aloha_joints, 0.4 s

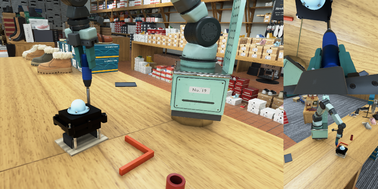R joints -25 35 15 97 -19 60 -27, 399 223 259, -5 -20 -98, 97 -23 0, 34. Camera 81 870 389, 17 -93 -32, -98 -19 4
[-0.439, 0.613, 0.266, 1.686, -0.323, 1.051, -0.476, 0.36]

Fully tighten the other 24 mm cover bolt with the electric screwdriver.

[-0.440, 0.611, 0.264, 1.684, -0.321, 1.059, -0.468, 0.25]
